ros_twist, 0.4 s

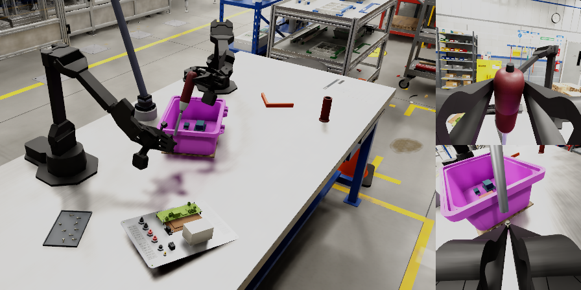R 348 -242 106, -1 81 -58, 100 -5 -7, 2. L 357 -141 311, -9 -98 16, -100 9 1, 35. Camera 1162 -1195 852, -47 72 -52, 83 56 3

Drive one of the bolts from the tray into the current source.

right_twist: {linear: {x: 0.000, y: 0.004, z: 0.005}, angular: {x: 0.00, y: -0.01, z: 0.01}}
right_gripper: {position: 0.000}
left_twist: {linear: {x: 0.000, y: 0.000, z: 0.001}, angular: {x: 0.00, y: 0.00, z: 0.00}}
left_gripper: {position: 0.025}
